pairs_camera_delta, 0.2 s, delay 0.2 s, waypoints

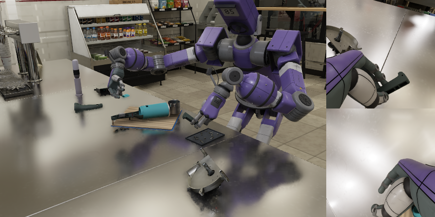R -195 -72 1382, 49 59 -64, -54 78 31, 14, tips 15 27 123, 16 68 125, 6 43 72, -10 40 64. L 128 51 1177, -44 62 65, 31 -58 75, 9, tips 15 -35 124, 25 -58 125, 6 -59 125, -10 -43 55. Base. Camera 572, -2 -94 -34

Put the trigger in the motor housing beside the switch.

R: position x=+40 y=+17 z=-79 rotation rx=-23.8 ry=-14.3 rz=-10.1 grip=+8 thumb thumb_x=-1 thumb_y=-6 thumb_z=+1 index index_x=+0 index_y=+4 index_z=+0 middle middle_x=+0 middle_y=+0 middle_z=+1 ring ring_x=+0 ring_y=+0 ring_z=+1 | L: position x=-81 y=-40 z=+28 rotation rx=+14.0 ry=-14.5 rz=+7.6 grip=-9 thumb thumb_x=+2 thumb_y=-18 thumb_z=-7 index index_x=-3 index_y=+12 index_z=-4 middle middle_x=-1 middle_y=+9 middle_z=-4 ring ring_x=+0 ring_y=+0 ring_z=+0 | base forward=+0 left=-1 turn_left=+0.0
